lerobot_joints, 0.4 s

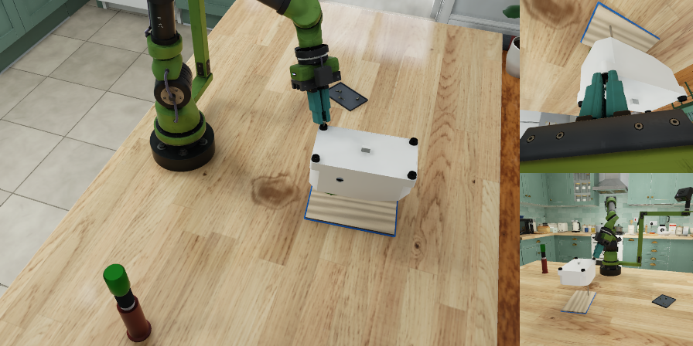R joints -23 -3 -9 120 -46 62 58, 360 2 219, 31 -32 -89, 71 71 0, 8. Camera 497 -789 904, -22 63 -74, 94 34 0
{"j1.pos": -22.8, "j2.pos": -3.3, "j3.pos": -8.7, "j4.pos": 119.6, "j5.pos": -46.1, "j6.pos": 62.0, "j7.pos": 58.0, "grip.pos": 9}

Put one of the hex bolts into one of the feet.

{"j1.pos": -22.9, "j2.pos": -3.2, "j3.pos": -8.7, "j4.pos": 119.8, "j5.pos": -46.0, "j6.pos": 61.8, "j7.pos": 58.3, "grip.pos": 6}
